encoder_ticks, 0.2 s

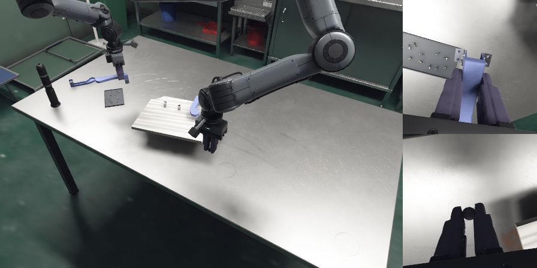R joints -38 27 -76 102 57 -52 56, -98 -85 182, 1 0 -100, 51 86 0, 16. L joints 26 44 -59 81 -60 -36 -147, 381 300 182, 0 0 -100, -95 -32 0, 23. Torso joints 732. Base. Camera -807 -20 900, 73 -3 -68, -4 -100 1
1620,2350,1179,3203,2692,1454,2684,16,2343,2549,1378,2975,1365,1634,380,23,732,0,0,2048

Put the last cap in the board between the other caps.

1619,2353,1179,3204,2691,1456,2685,0,2342,2548,1377,2976,1365,1631,382,0,732,5,9,2048
